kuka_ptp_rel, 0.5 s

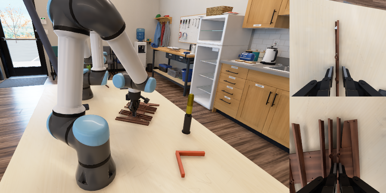R joints 35 11 128 140 90 81, 340 -58 42, 0 0 -100, -71 -70 0, 3. L joints -74 1 143 144 90 -155, 281 706 31, 0 0 -100, 99 15 0, 22. Camera 38 -926 521, 36 85 -37, 92 -38 3

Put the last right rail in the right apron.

R: GRIP(0.2)
L: GRIP(3.5)
